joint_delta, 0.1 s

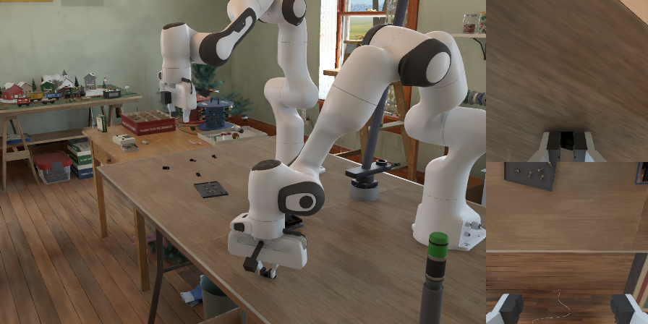R joints 6 -2 5 122 0 60 11, 585 -259 325, 0 0 -100, 0 100 0, 80. L joints -14 37 21 123 -31 25 -116, 600 261 16, 0 0 -100, 53 -85 0, 11. Camera 1202 1146 635, -50 -82 -30, -85 52 -2

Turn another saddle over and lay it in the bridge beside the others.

L498499502500502501499496
